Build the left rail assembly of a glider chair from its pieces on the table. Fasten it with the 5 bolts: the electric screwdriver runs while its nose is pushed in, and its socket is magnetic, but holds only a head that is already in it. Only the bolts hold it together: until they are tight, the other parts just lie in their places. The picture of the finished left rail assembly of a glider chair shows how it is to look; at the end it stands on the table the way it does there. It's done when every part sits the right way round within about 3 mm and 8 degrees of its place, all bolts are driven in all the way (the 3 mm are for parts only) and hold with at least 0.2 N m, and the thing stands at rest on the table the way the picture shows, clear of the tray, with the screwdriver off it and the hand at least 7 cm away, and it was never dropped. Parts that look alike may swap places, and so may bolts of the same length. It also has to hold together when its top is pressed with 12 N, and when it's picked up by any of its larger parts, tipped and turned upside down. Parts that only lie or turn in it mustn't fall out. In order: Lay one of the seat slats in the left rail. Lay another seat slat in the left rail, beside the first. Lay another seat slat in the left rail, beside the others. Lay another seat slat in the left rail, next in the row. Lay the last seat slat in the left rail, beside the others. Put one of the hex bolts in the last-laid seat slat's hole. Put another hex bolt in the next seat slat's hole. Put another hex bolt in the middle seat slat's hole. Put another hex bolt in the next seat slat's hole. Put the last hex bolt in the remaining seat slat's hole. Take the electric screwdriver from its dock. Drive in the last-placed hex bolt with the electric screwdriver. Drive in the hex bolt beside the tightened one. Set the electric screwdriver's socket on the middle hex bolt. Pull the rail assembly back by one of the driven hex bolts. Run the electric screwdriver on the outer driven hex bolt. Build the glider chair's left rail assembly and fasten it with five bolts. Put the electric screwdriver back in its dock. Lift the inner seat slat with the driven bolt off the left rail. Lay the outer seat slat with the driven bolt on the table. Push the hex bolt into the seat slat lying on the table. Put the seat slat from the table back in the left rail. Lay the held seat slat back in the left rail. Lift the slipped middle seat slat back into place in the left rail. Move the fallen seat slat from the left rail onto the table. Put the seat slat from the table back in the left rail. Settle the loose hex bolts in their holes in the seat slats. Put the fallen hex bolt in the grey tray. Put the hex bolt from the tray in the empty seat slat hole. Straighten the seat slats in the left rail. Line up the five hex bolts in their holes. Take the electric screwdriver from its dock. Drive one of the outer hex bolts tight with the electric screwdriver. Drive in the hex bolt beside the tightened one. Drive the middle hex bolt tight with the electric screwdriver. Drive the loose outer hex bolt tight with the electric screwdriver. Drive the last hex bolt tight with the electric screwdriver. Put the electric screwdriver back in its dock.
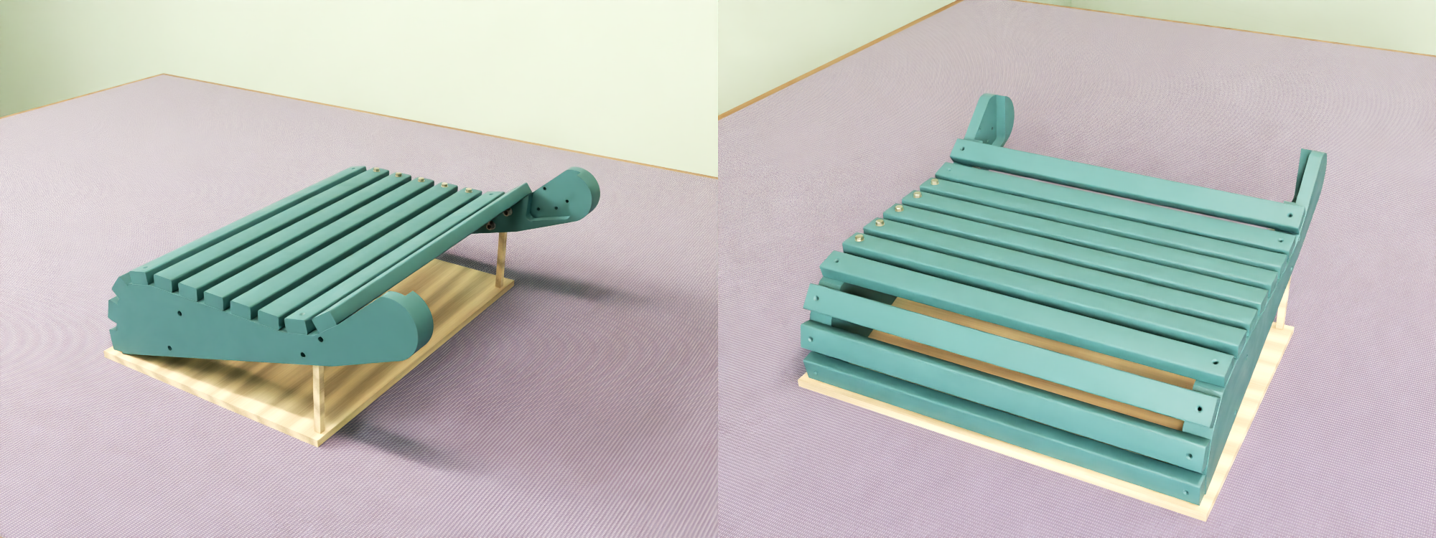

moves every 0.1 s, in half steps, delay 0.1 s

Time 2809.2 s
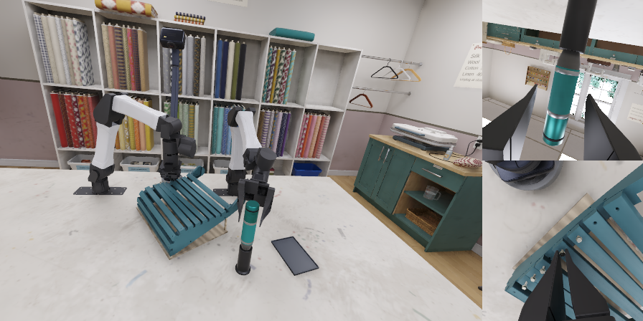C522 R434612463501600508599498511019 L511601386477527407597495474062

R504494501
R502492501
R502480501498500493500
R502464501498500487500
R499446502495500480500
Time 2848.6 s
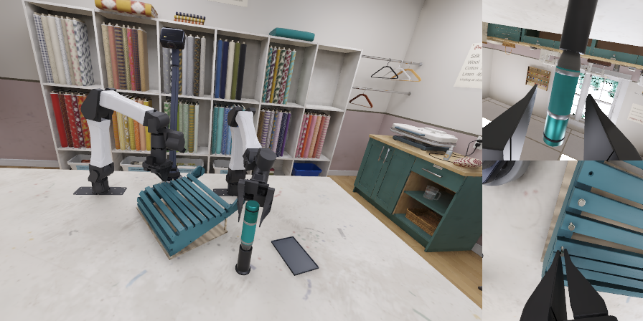C522 R427610457500600491593497464006 L511601386476527407596495474062

hold
hold
hold
hold
hold
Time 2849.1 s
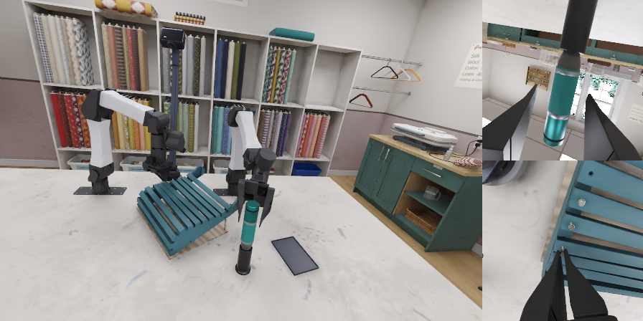C522 R427610457500600491593497464006 L511601386476527407596495474062

hold
hold
R502488501
R505492506501504496500
R507496510503508497500
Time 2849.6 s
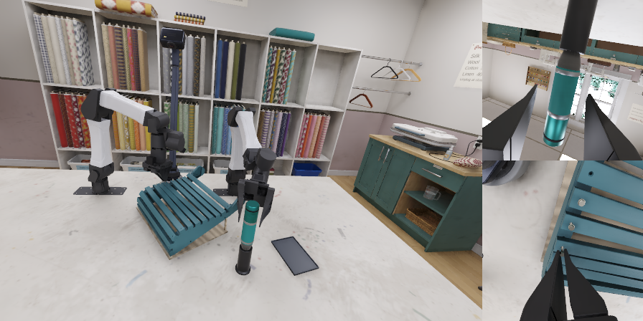C522 R427610457500600491593497464006 L511601386476527407596495474062

R511498514503512497500
R512498516503516497500
R514498517503518497500
R512498516503518497500
R510498515
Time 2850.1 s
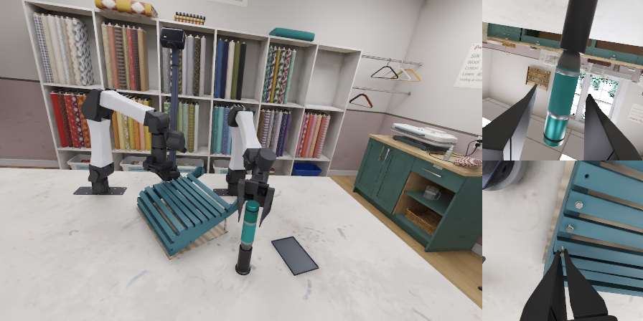C522 R428610458500600492592496460006 L511601386476527407596495474062

hold
hold
hold
R504498507
hold
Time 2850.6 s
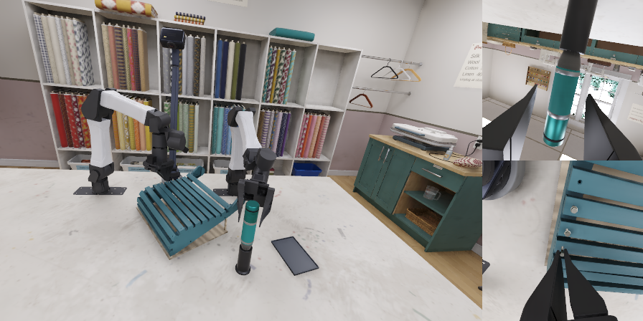C522 R429610459500600492589496456006 L511601386476527407596495474062

hold
hold
hold
hold
hold
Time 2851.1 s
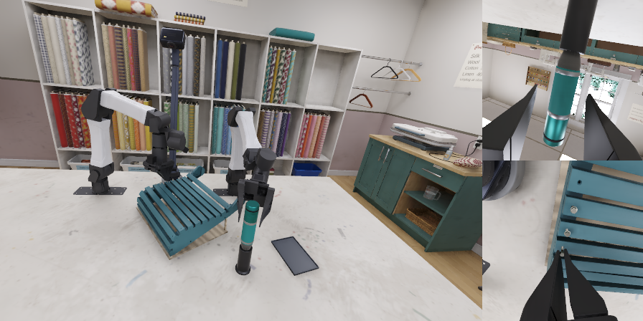C522 R429610459500600492589496455006 L511601386476527407596495474062

hold
hold
hold
hold
hold
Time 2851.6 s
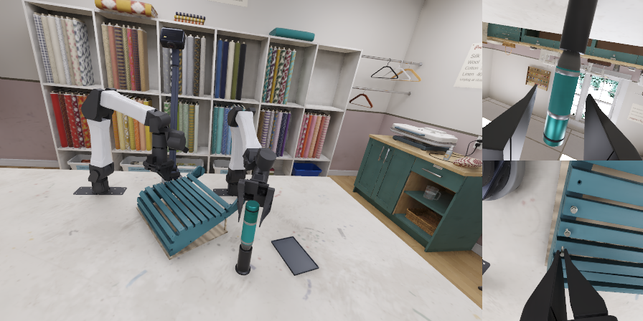C522 R429610459500600492589496455006 L511601386476527407596495474062

hold
hold
hold
hold
hold
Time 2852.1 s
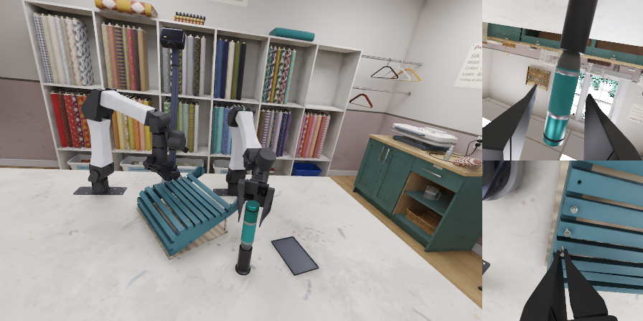C522 R429610459500600492589496455006 L511601386476527407596495474062

hold
hold
hold
hold
hold
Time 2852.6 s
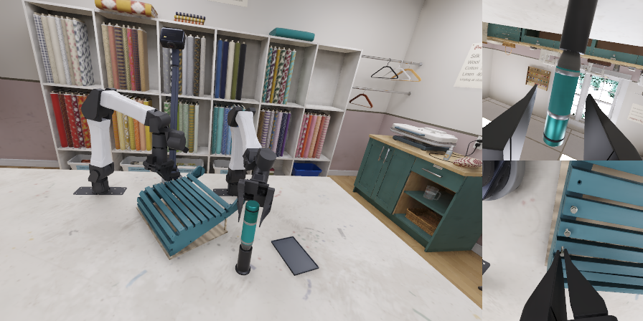C522 R429610459500600492589496455006 L511601386476527407596495474062

hold
hold
hold
hold
hold
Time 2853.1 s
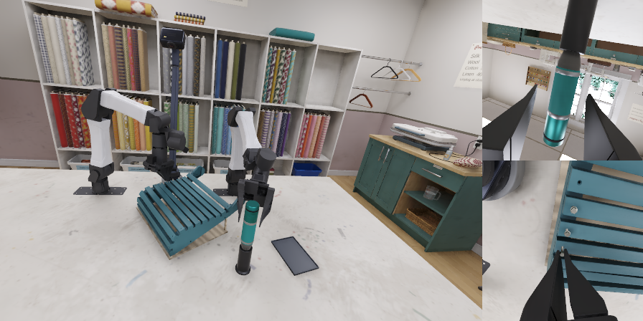C522 R429610459500600492589496455006 L511601386476527407596495474062

hold
hold
hold
R502500507
R503508503501502502500
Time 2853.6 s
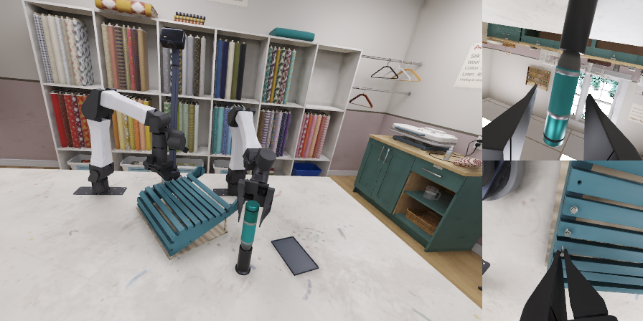C522 R429610459500600492589496455006 L511601386476527407596495474062

R502516501502500507500
R502520501
R502524501502500509500
hold
hold
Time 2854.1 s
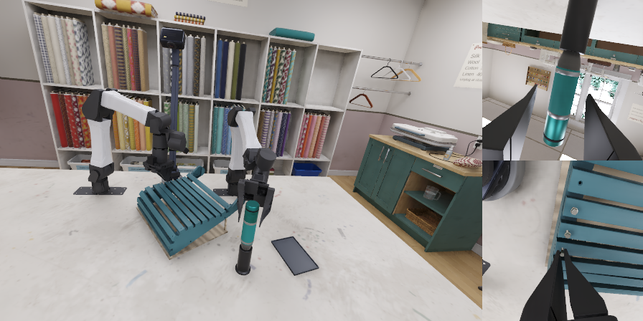C522 R429611459499600492589497455006 L511601386476527407596495474062

hold
hold
hold
hold
hold
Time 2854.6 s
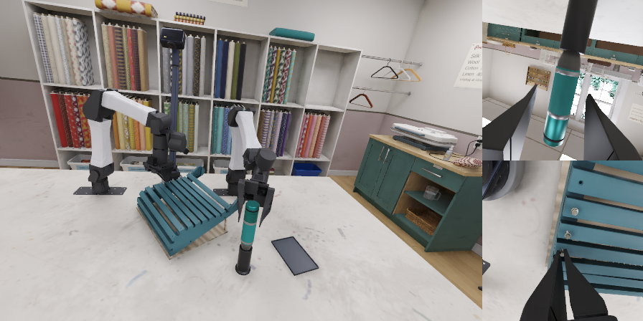C522 R429612459498600492589498455006 L511601386476527407596495474062

hold
hold
hold
hold
hold
hold
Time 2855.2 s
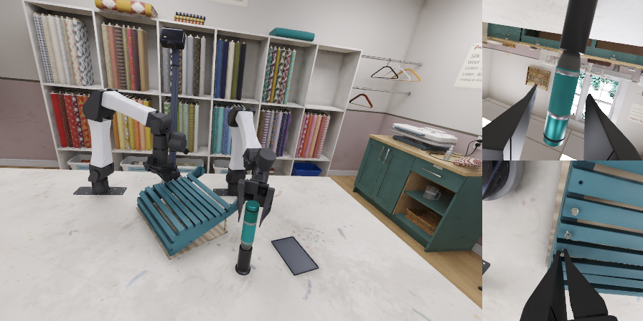C522 R429612459498600492589498455006 L511601386476527407596495474062

hold
hold
hold
hold
hold
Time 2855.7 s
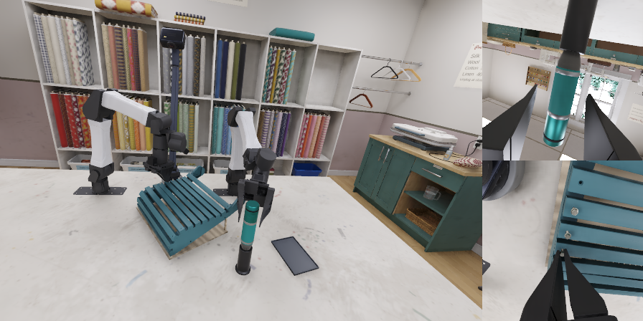C522 R429612459498600492589498455006 L511601386476527407596495474062

hold
hold
hold
hold
hold
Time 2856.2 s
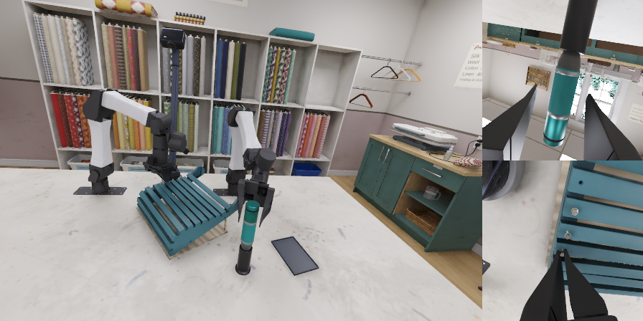C522 R429612459498600492589498455006 L511601386476527407596495474062

hold
hold
hold
hold
hold
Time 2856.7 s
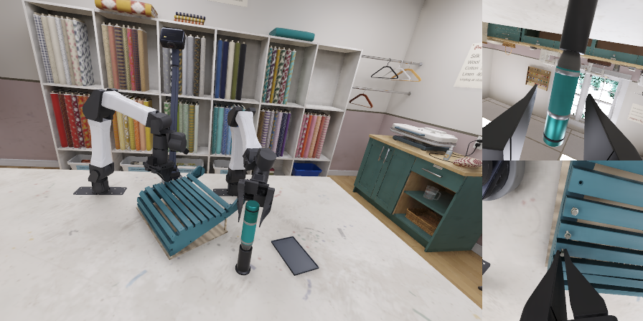C522 R429612459498600492589498455006 L511601386476527407596495474062

R501512502503500505514
R502506501501500502506
R502498501500500500500
R502492501499500498500
hold
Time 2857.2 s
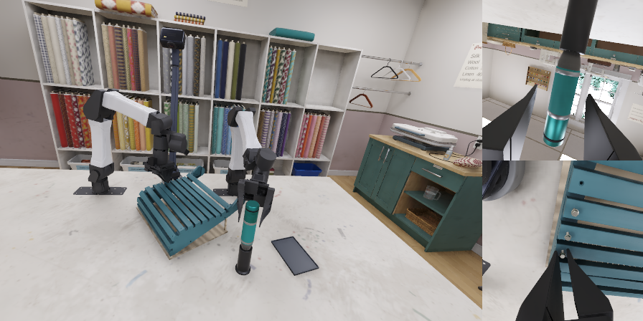C522 R429612459497600492589499455012 L511601386476527407596495474062

R502482501498500493500
R502468501498500487500
R500450500495500480500
R498432499495500474500
R498432499495500474500
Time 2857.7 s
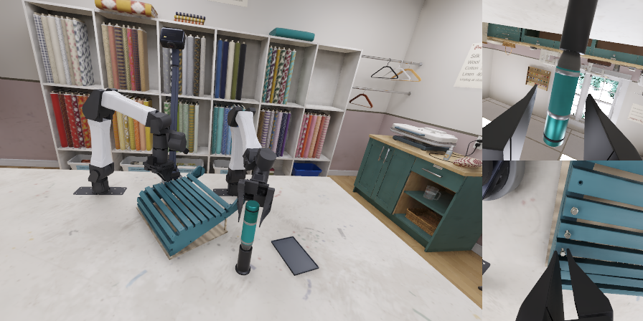C522 R429610459500600491589496455012 L511601386476527407596495474062

hold
hold
hold
hold
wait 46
R499492502499500496504
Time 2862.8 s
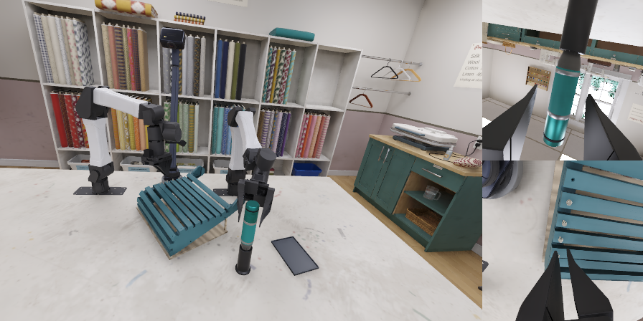C522 R429604459509599489588487455012 L511601386476527407596495474062

R495492496502498494500
R490492491507494492500
R480488484512488489500
R468486476517482484500
R466496475520478487500
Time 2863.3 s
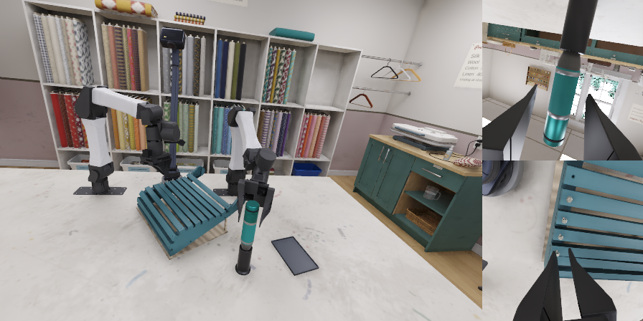C522 R427603457510599491588487455016 L511601386476527407596495474062

R472510483521476492500
R481524494521478498500
R493534502518480503500
R498536508515486506500
R504538507512490508500
